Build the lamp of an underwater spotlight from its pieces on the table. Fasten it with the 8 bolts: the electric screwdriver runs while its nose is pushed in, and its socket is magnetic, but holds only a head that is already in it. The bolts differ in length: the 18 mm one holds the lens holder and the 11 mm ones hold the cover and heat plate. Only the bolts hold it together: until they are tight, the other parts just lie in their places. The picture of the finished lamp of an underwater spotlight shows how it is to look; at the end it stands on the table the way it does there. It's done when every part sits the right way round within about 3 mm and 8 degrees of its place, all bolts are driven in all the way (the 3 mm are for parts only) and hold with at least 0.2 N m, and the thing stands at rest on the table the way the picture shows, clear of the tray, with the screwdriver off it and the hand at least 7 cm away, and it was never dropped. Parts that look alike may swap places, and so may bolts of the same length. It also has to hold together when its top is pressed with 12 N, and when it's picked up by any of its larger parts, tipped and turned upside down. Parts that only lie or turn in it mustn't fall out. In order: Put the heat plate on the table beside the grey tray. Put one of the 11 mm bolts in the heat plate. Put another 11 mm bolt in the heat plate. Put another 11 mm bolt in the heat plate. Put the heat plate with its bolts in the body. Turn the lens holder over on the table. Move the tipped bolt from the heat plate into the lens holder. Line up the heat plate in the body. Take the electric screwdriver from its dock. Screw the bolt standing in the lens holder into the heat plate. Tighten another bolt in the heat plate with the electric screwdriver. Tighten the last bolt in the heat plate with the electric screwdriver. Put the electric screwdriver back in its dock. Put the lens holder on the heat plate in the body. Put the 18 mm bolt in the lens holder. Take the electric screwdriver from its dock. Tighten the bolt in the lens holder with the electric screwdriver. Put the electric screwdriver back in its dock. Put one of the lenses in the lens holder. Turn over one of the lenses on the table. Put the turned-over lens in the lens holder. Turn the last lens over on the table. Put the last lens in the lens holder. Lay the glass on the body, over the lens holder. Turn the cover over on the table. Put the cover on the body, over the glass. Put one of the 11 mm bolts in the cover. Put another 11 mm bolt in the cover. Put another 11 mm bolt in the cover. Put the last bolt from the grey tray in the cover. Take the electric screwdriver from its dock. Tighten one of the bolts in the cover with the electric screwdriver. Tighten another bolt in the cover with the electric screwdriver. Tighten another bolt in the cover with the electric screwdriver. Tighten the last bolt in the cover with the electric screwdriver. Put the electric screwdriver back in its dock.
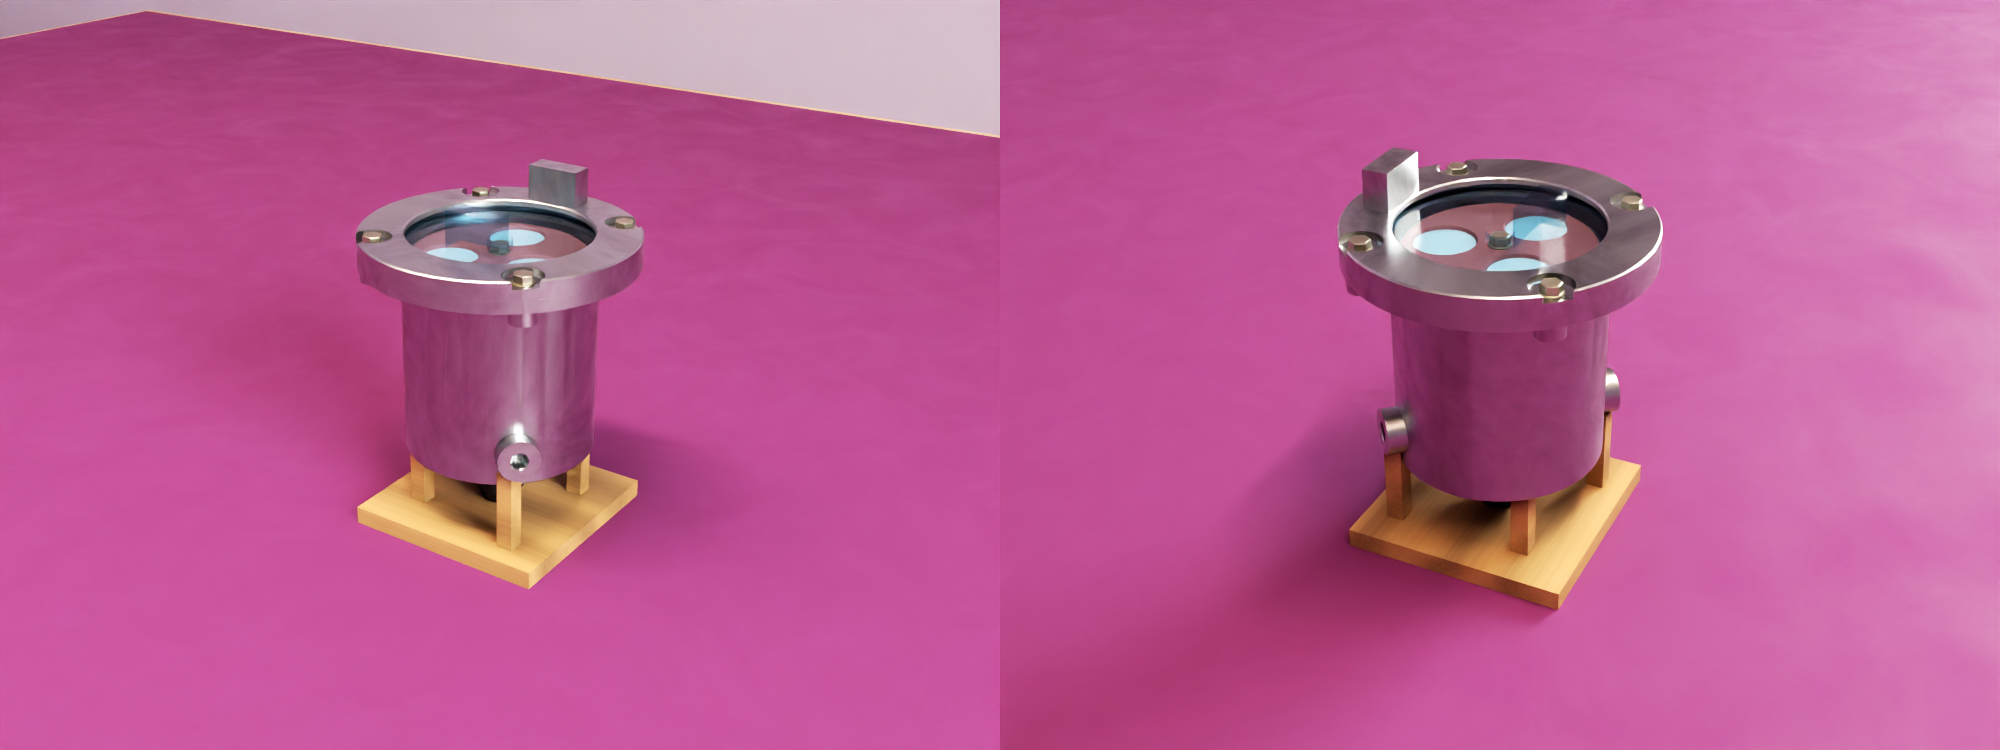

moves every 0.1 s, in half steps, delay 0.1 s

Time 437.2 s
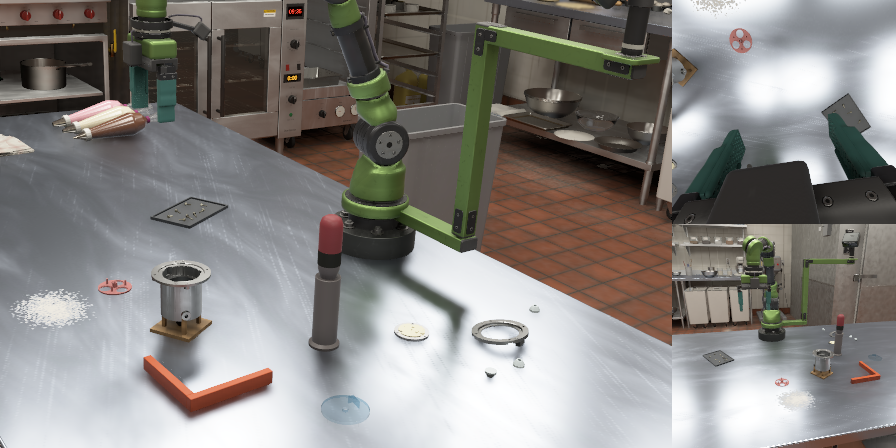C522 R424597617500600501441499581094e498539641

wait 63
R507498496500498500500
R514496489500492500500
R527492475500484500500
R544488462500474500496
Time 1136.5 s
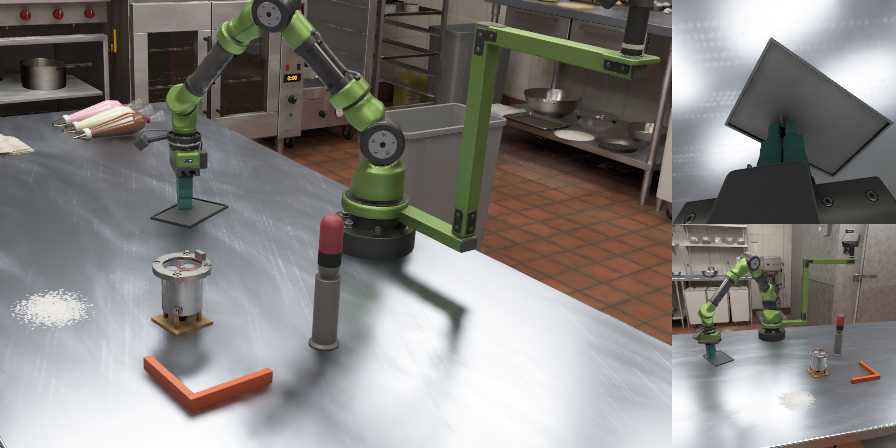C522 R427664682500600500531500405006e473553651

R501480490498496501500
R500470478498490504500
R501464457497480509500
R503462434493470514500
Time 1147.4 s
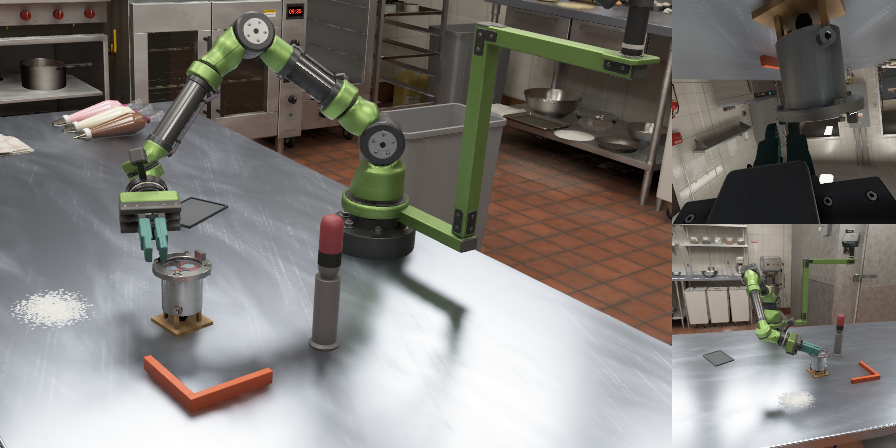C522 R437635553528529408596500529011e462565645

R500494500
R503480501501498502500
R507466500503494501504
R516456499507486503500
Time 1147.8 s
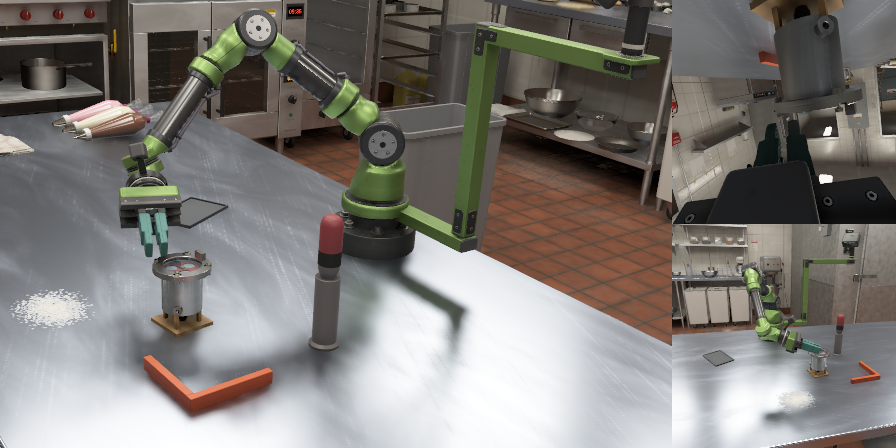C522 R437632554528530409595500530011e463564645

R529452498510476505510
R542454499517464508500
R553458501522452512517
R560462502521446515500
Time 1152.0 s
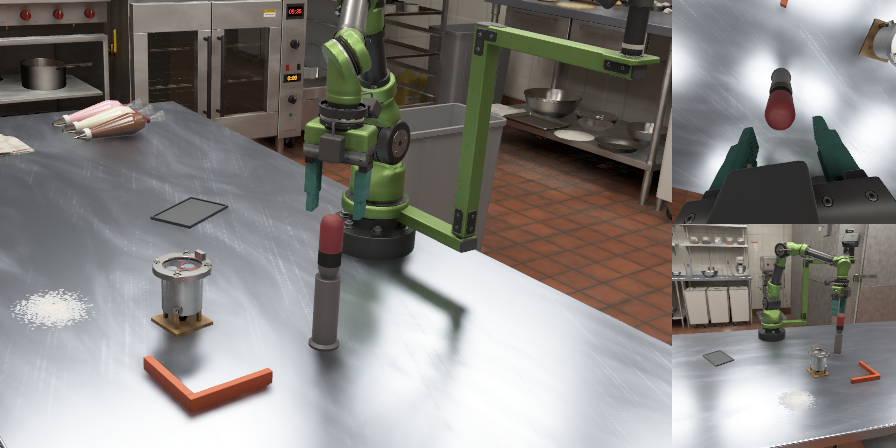C522 R504614548499600501406499534062e511539624

R499560487e513510472
R498554489500500500490
R497546492e508510476
R497538492
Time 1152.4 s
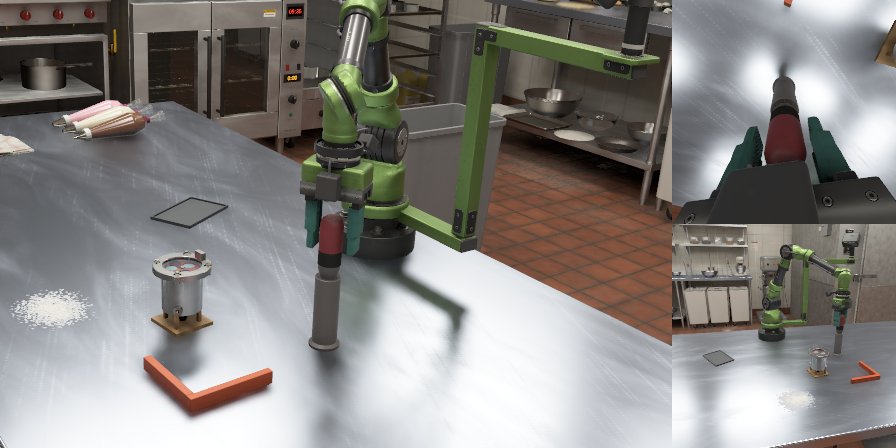C522 R503627546500600501406499534052e513541618

R500526493
R498518497
R499512498
R499506498
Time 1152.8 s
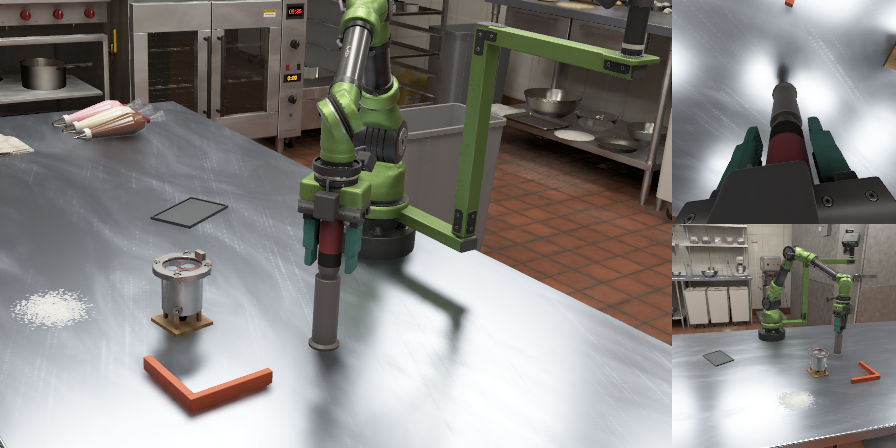C522 R503633545500600501406499534052e514543614

hold
hold
R500500500500500500460
R500500500500500500460
R500500500500500500460
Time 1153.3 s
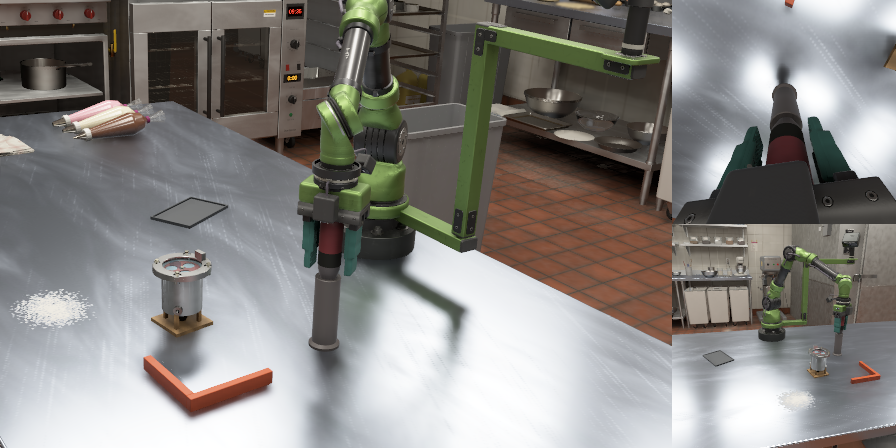C522 R503633544499600501406499534051e514543614

R500500500500500500460
R503500498500500500490
R503500498500500500490
R503500498499500498490
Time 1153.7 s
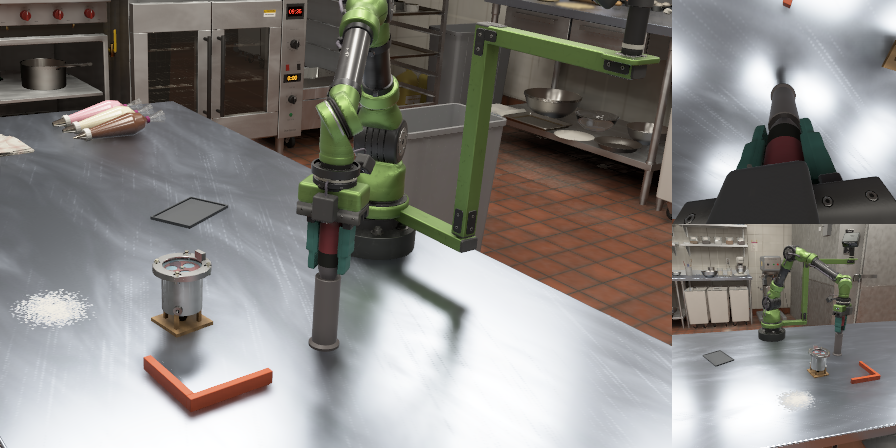C522 R503633545499600501406499534036e514543614

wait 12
R503498498
R502492499
R503482501497500499500
R503464501
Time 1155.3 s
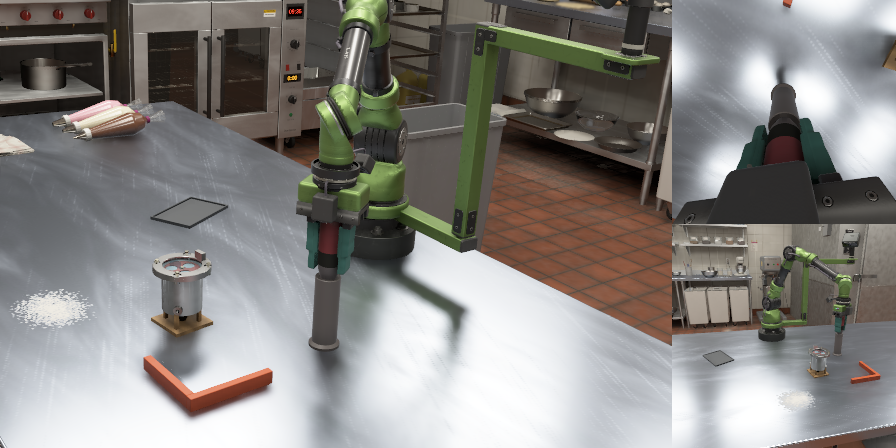C522 R503633545499600501406499534036e514543614

R501448502498500501500
R501434502
R503426501
R503422501
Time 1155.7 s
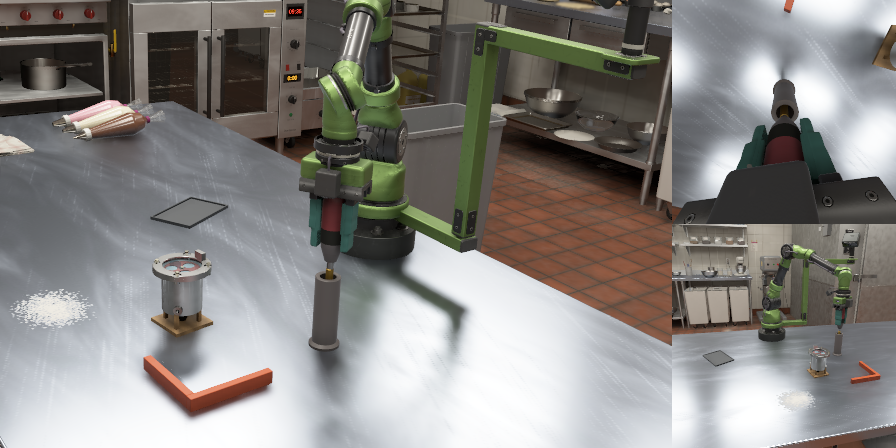C522 R503622545499600499406499534036e515541618

R498426501
R488432503500502500500
R473442506500506500500
R450458511500510500500
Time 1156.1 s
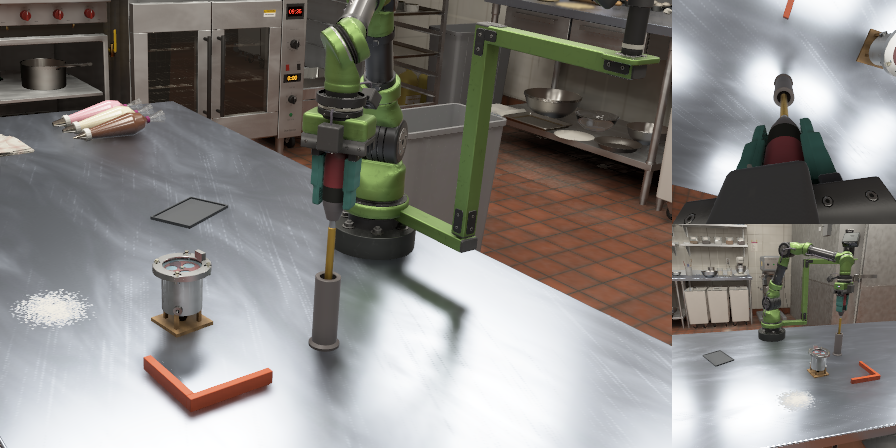C522 R502606545499600499406499535036e516539622

R430474517500514500500
R416490521500518500500
R407500522500520500500
R404500521500520500500
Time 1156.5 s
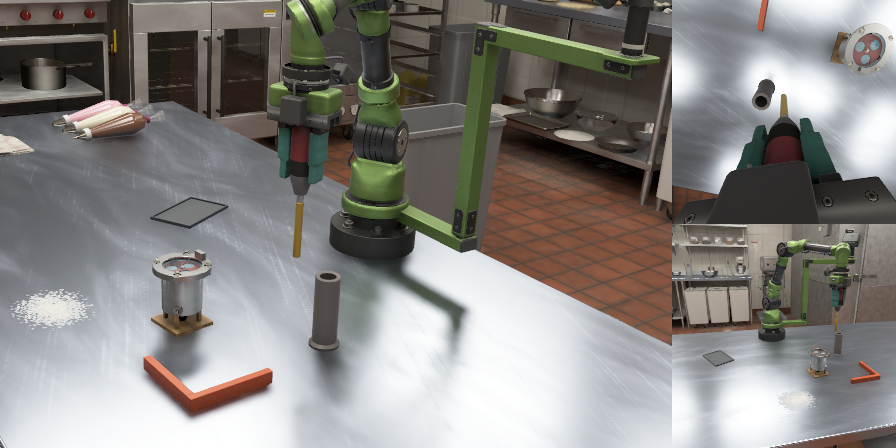C522 R488600549499600499411500545036e513539623

R405498518500520500500
R408500519501520502500
R415504516499518503500
R432510513498514501500
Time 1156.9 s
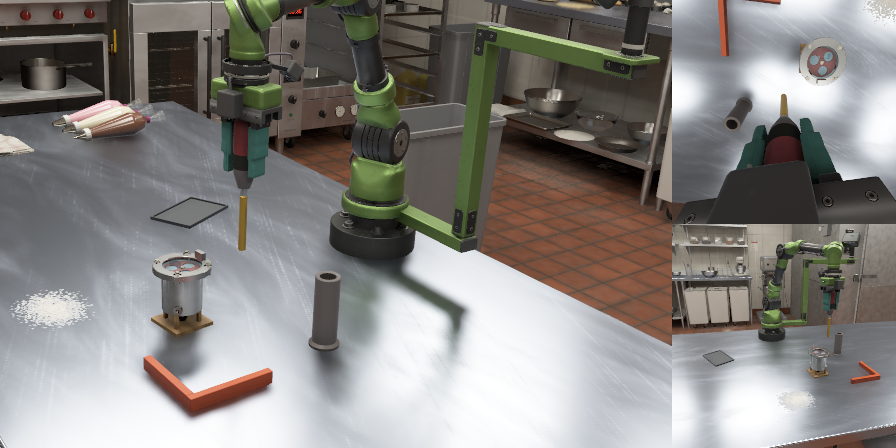C522 R467600553499600500418499558036e507542620

R453512509500510500500
R474510507
R491508504500502500500
hold
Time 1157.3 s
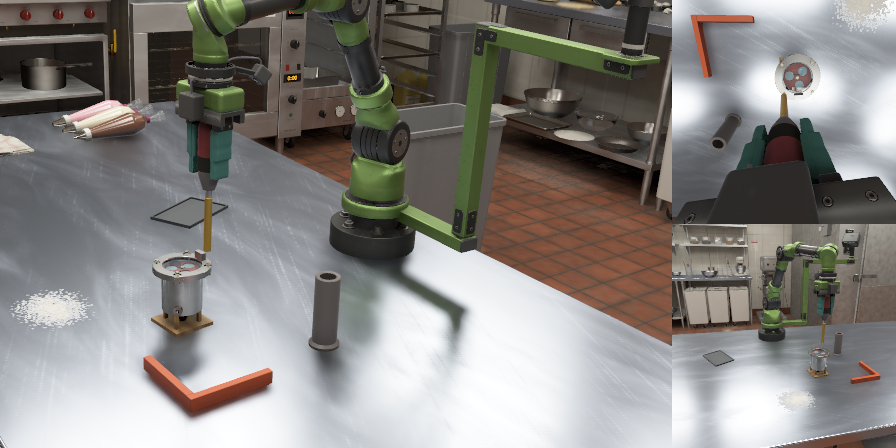C522 R456603555499600500423499564036e502544618

hold
hold
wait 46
R502502499
R504510500
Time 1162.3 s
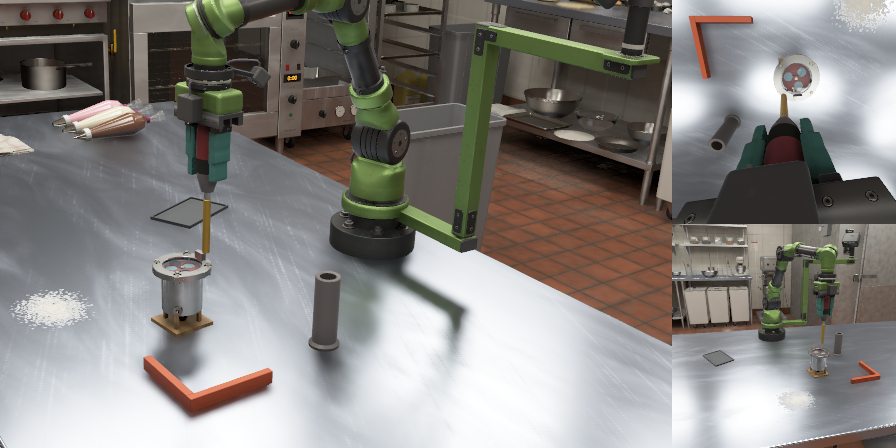C522 R456604555499600500424499564036e502544618

R504514500
R503514501
R500512500
R500510500
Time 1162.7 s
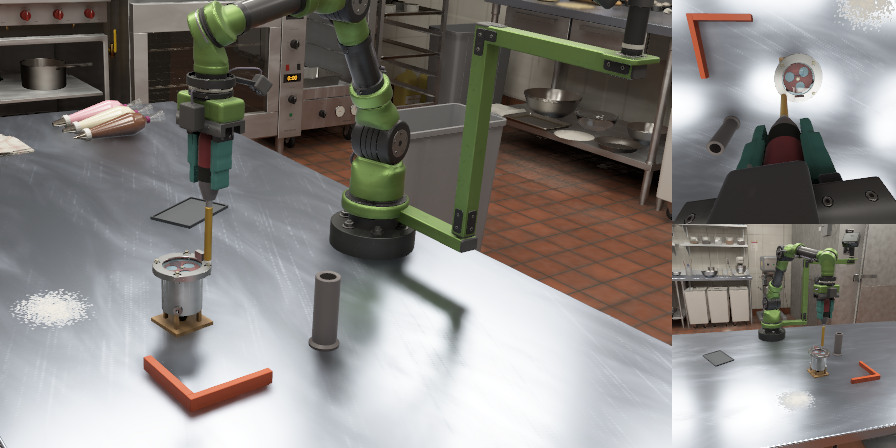C522 R456607555499600500424499564036e502544618

R503508501
R503508501
R501510502
R501514502
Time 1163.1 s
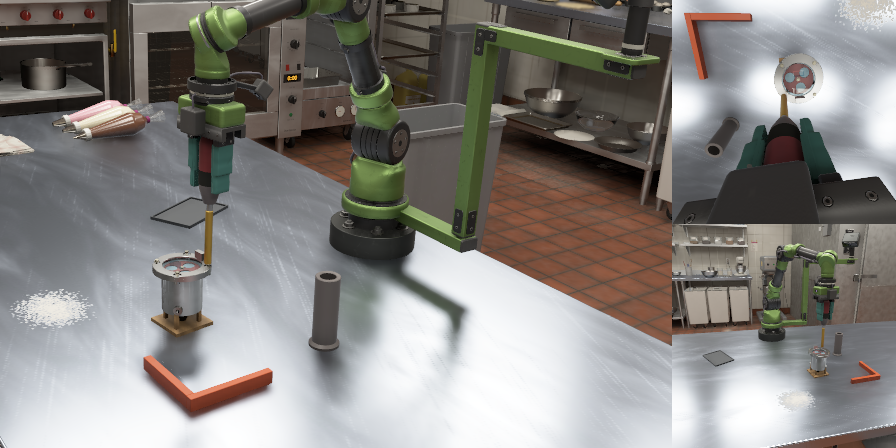C522 R457608555498600499424499564036e502544619

R501516502
R501514502
R501514502
hold
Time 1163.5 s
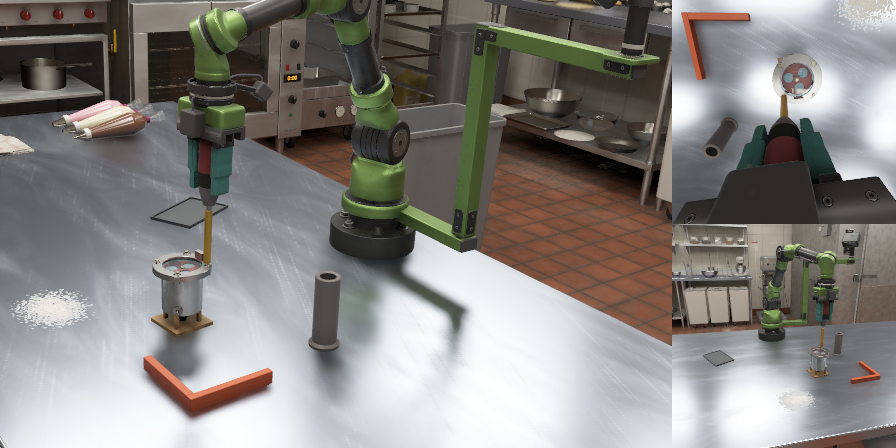C522 R456609556498600500423498564036e503543619

hold
hold
hold
hold
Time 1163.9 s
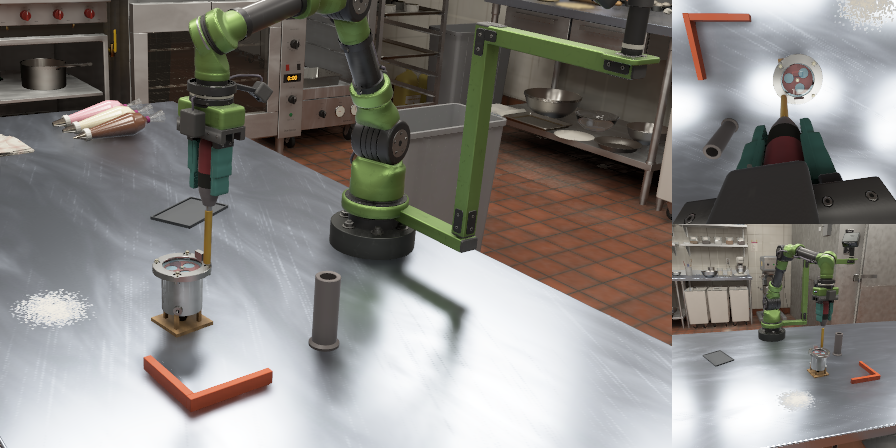C522 R457609556499600500423499564036e502543619

R499512498
R500510500
R502506499
R503506501
